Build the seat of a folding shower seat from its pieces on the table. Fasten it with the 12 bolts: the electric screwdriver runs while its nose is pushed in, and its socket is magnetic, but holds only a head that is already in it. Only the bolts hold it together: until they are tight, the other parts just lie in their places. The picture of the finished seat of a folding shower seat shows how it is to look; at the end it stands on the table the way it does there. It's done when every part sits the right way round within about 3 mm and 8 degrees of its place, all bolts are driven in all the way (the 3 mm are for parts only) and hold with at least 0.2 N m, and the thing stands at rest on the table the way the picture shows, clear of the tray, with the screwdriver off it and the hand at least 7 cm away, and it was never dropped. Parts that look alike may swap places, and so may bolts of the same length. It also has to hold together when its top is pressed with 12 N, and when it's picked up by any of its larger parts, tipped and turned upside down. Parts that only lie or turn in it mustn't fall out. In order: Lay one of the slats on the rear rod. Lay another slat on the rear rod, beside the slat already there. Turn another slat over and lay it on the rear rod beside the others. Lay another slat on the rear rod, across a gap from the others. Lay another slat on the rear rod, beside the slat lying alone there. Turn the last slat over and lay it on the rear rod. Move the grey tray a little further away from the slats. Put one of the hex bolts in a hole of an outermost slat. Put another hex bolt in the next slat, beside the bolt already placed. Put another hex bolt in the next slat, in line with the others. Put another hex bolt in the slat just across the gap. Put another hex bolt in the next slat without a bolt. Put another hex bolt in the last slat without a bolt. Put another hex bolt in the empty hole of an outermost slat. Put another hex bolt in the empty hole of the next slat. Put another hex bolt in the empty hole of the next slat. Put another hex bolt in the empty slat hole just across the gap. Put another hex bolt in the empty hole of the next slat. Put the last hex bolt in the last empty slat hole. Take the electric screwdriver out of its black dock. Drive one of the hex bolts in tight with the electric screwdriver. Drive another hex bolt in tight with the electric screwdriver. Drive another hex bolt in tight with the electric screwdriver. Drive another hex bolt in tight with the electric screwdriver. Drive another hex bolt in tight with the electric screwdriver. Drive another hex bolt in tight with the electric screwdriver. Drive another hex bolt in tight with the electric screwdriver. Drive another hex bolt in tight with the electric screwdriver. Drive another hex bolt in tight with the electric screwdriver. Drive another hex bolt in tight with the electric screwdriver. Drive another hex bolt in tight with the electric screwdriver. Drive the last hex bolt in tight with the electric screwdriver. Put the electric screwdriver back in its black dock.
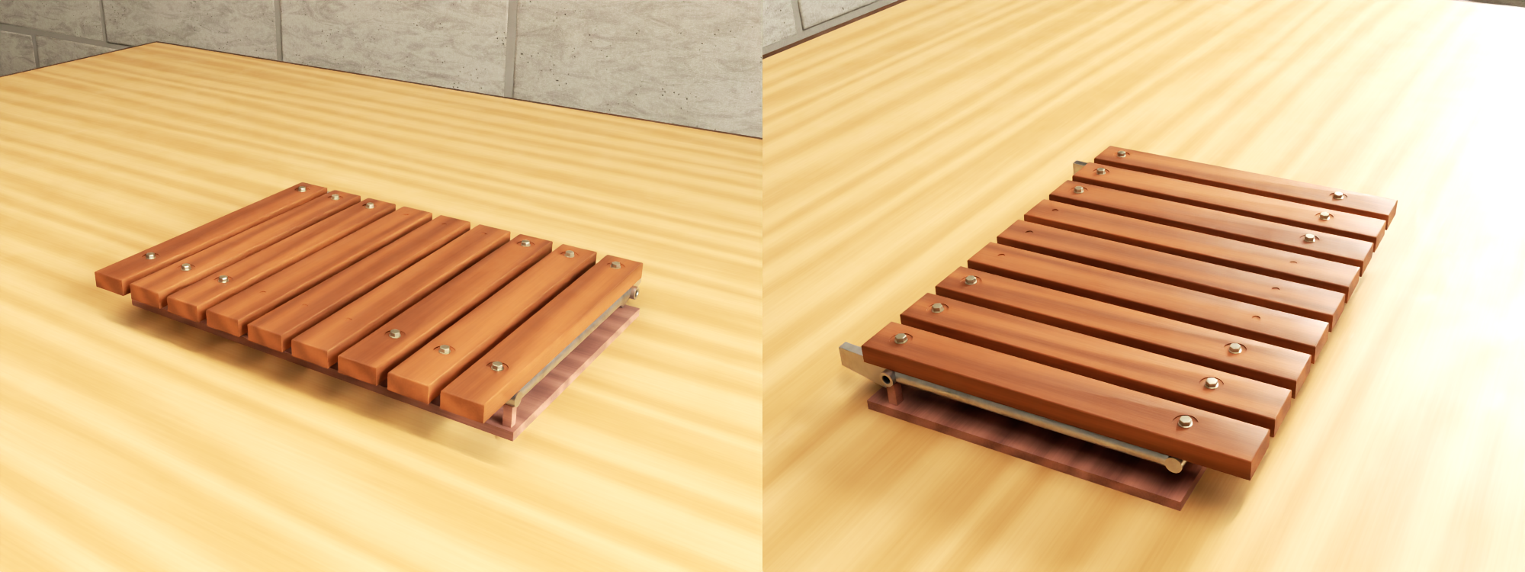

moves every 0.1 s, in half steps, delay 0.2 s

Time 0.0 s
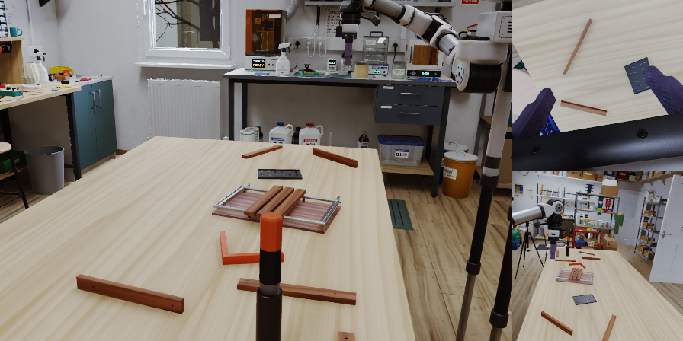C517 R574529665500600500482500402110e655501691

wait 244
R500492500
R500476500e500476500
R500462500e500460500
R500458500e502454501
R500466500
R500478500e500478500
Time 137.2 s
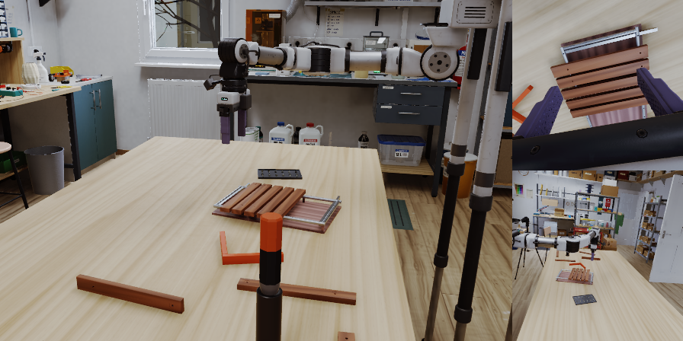C517 R482573564501600500538500593090e543524630

B500510500
B500512500
B499514501
B499515501
B499516500
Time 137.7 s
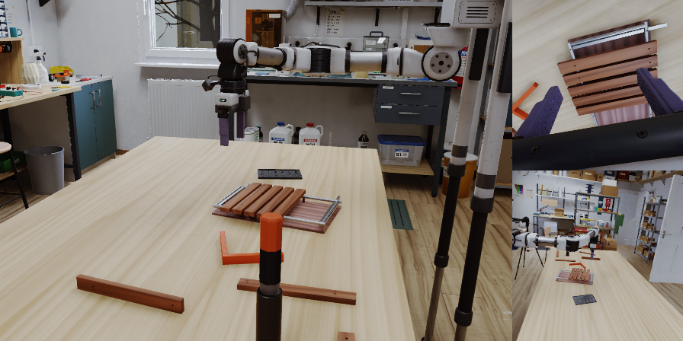C517 R481573557501600500537500593090e543524624

B499518500
B499520500
B499521500
B499523500
B498524501
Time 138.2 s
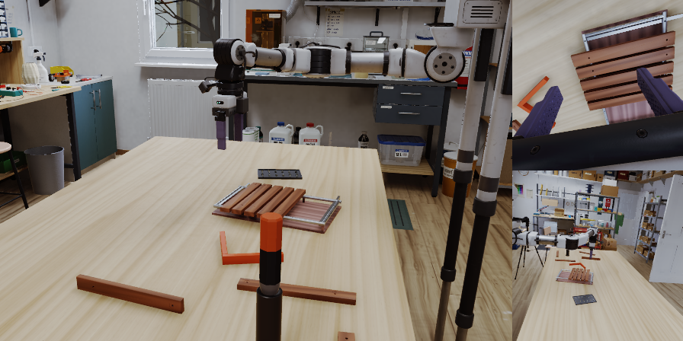C517 R480572548501600500537500593090e541524614

B498526501
B498527501
B499528500
B499529500
B498531500
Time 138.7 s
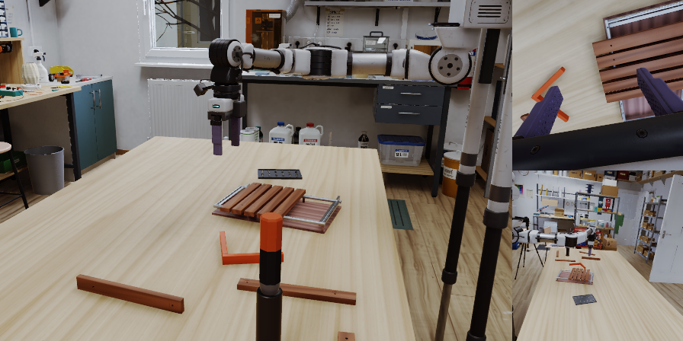C517 R479572532501600500537500593090e540524599

B498532501
B498533501
B498534501
B498536500
B498537500
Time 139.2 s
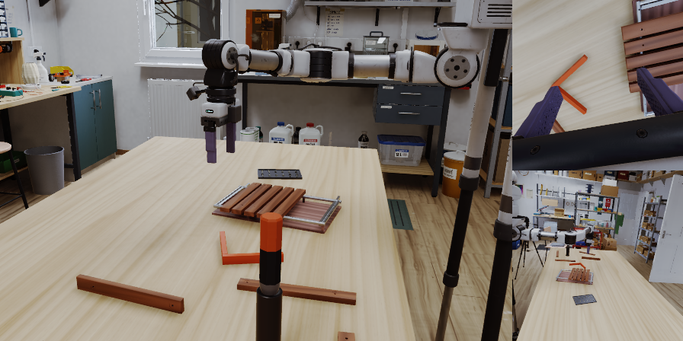C517 R477573516501600500537500593090e537524582

B498538501
B498538501
B498539501
B497541501
B497542501
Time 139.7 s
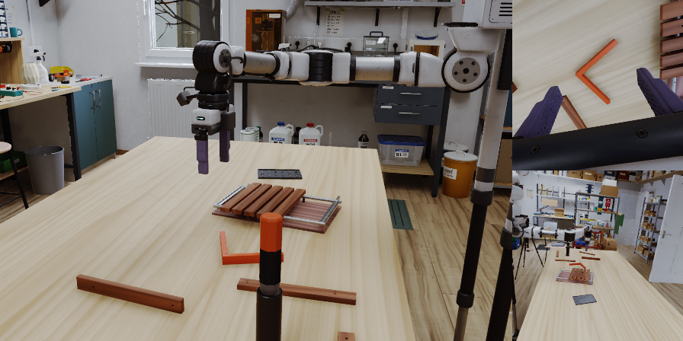C517 R474573495501600500537500593090e535524561

B497542500
B498542500
B498543501
B498544501
B497545501
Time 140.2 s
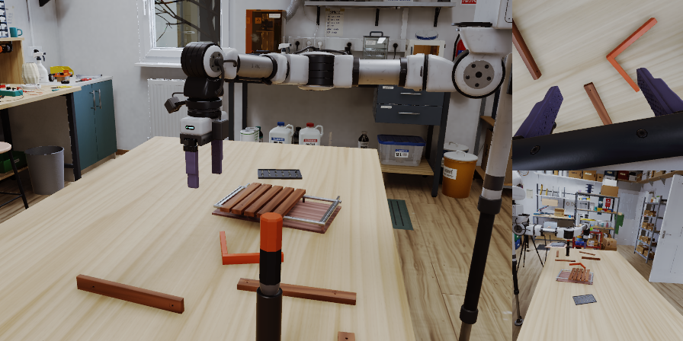C517 R472573469501600500537500593090e532524538

B497546501
B497546501
B497546501
B497546501
B498547500
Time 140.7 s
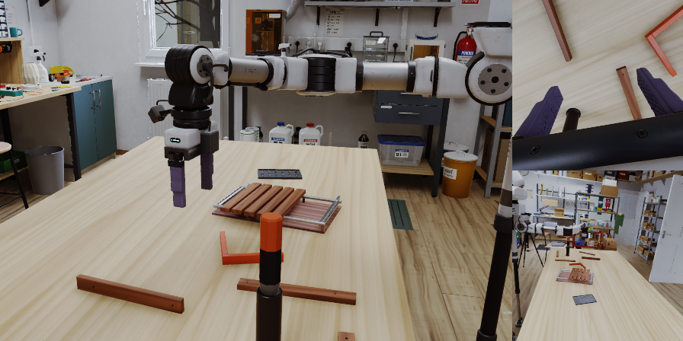C517 R469573443501600500536500593090e530524513

B498547500
B497547501
B497547501
B497547501
B497547501
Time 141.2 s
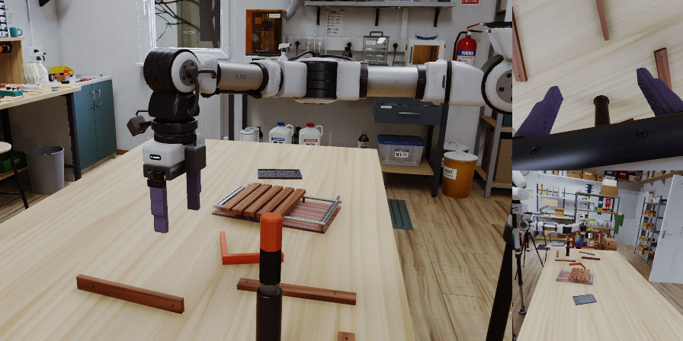C517 R466572418501600500536500593090e527524487

B497547501
B498547501
B498547501
B497547501
B497547500
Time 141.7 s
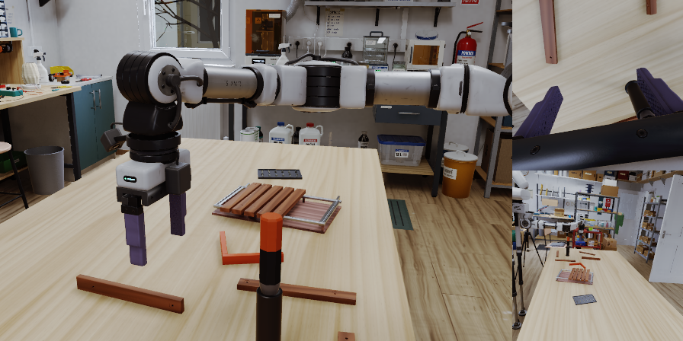C517 R464573391501600500536500593090e524524461

B497546500
B497546501
B498545501
B498545501
B497544501
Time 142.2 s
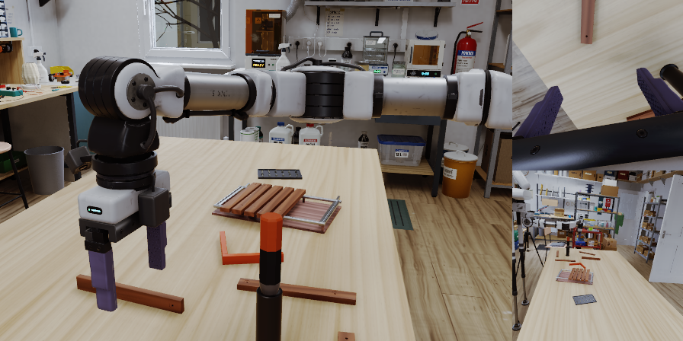C517 R462572368501600500535500594090e521524436

B497543501
B498543500
B498542500
B498541501
B497541501
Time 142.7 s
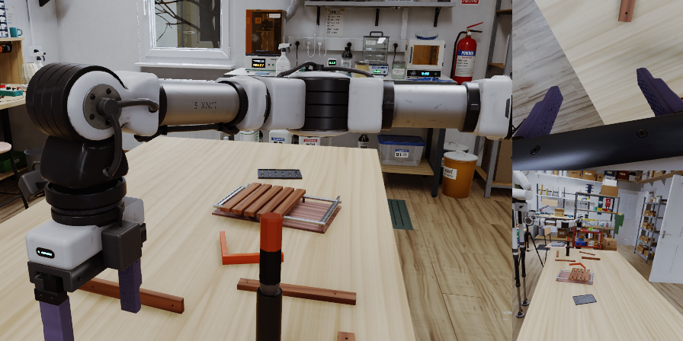C517 R459573342501600500535500594090e519524412

B497540501
B498539501
B498537501
B498536500
B498536500
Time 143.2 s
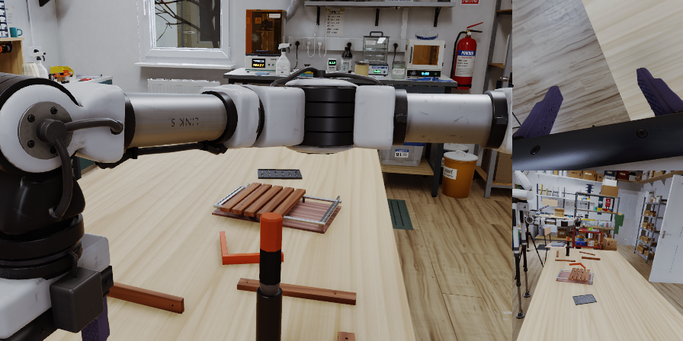C517 R457573323501600500535500594090e517524390

B498535501
B498533501
B498532501
B498531500
B498530500
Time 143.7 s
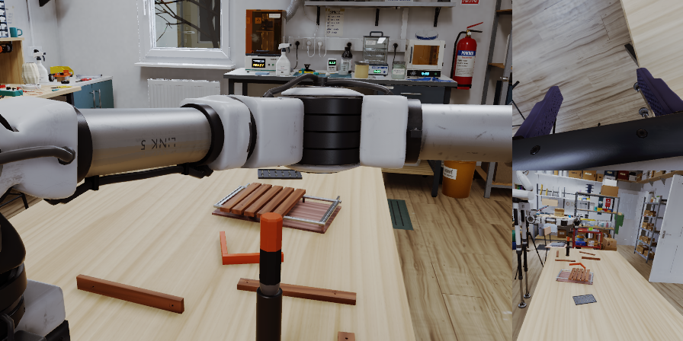C517 R456573304501600500535500594090e515524371

B499528500
B499527501
B498525501
B498524500
B499523500
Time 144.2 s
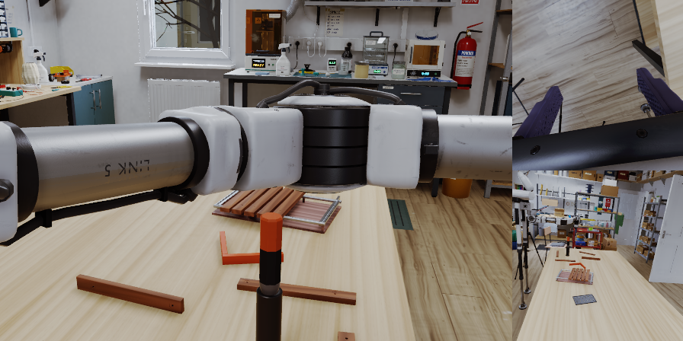C517 R454573288501600500535500594090e513524356

B499521500
B499519501
B499518501
B499517500
B499515500
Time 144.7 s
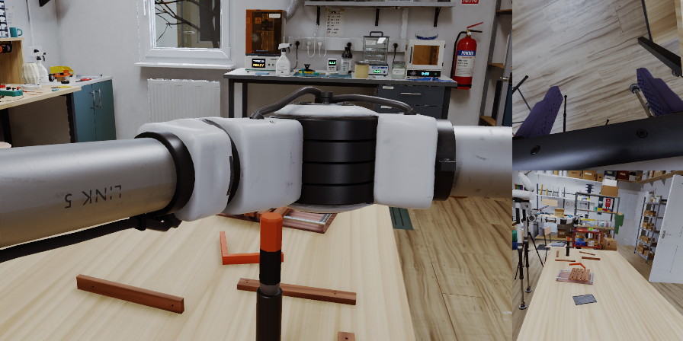C517 R453572277501600500534500594090e512524345

B499514500
B499512500
B499510500
B500508500
B500507500
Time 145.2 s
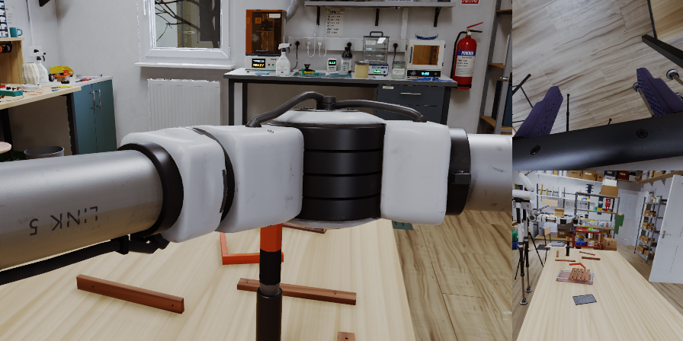C517 R453573270501600500534500594090e512524338

B500506500
B500504500
hold
hold
hold
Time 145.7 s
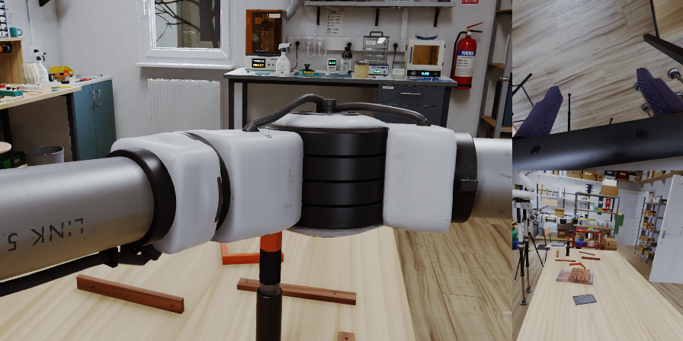C517 R453573267501600500534500594090e511524335

hold
hold
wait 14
R500500503500498500470
R501502508500494500500
R500504517500486500500
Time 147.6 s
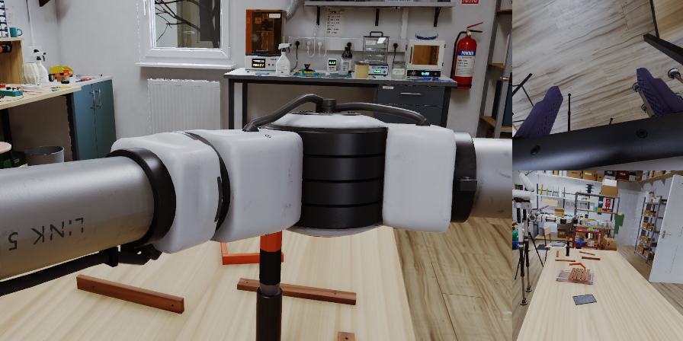C517 R453572268501600500534500594090e511524335

R499506532500478500500
R500506544500470500500
R498506553498464499500
R496508556500462497500
R497510555501462498500
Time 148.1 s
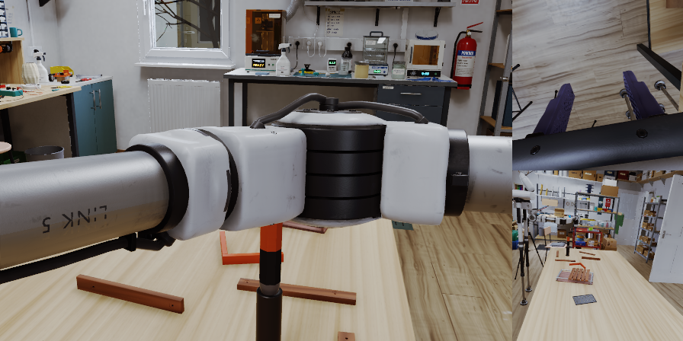C517 R452574277501600500512500599060e513525343

R499510552500462500500
R498510550500462500500
R497510552501462498500
R497510552501462498500
R495510554500462500500
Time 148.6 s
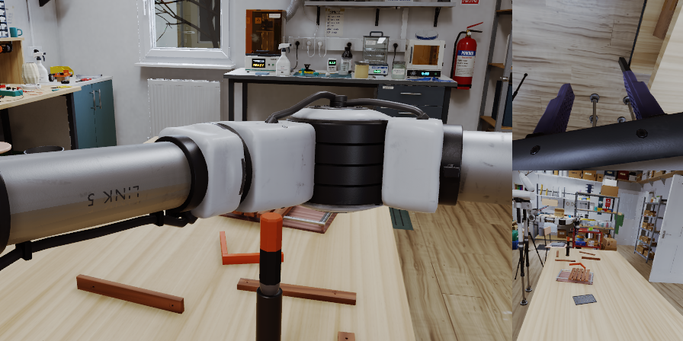C517 R452577291501600500476500597060e517525353

R497508555500462500500
R497508555501460498500
R495510551501460498500
R493510550500462500500
R494508552500462500500
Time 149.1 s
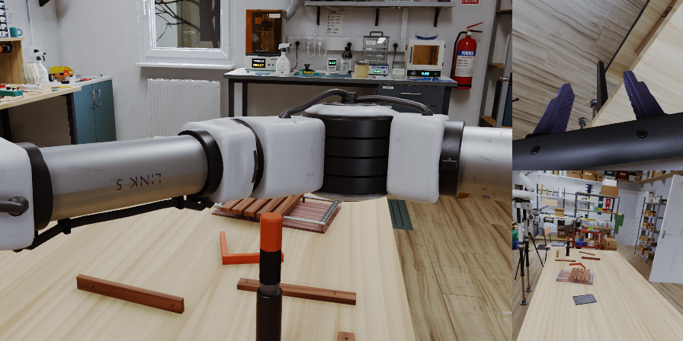C517 R451579307502600501439500580060e521526361

R494508555501462498500
R495508554501462498500
R497510552500462500500
R498510553500462500500
R499508552500462500500
